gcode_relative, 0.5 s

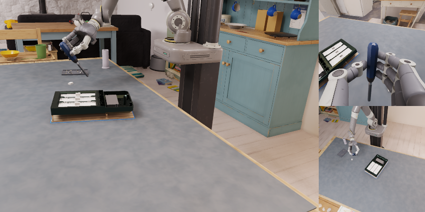R 602 -34 185, 69 43 -58, 45 -89 -12, 21, tips 0 -23 175, 30 21 177, 0 21 178, -30 20 178. Base. Camera 809 1403 490, -40 -84 -37, -91 41 5

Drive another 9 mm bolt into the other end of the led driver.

G91 G1 X19.7 Y-104.8 Z-26.0 A-3.0 B10.4 C-19.9 S6.1
